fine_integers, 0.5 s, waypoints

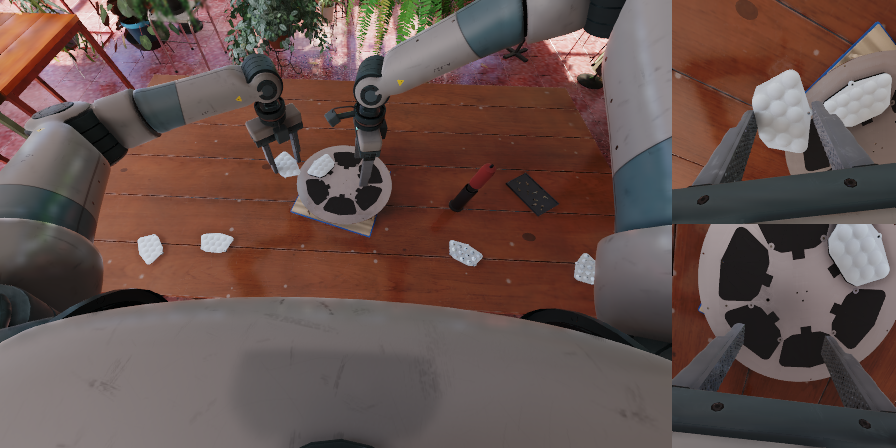R 569 -48 149, 1 0 -100, 99 15 1, 92. L 590 177 134, 0 0 -100, 58 -82 0, 65. Base. Camera 118 4 708, 43 2 -90, 5 -100 0
56915,-4823,14872,20493,23739,44,9178,58966,17654,13362,29927,9483,-61,6544,0,0,0

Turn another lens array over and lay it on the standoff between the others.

50258,-17204,14823,28103,13997,5,12800,60542,4650,14403,30279,8172,33,5547,3,-2,-3
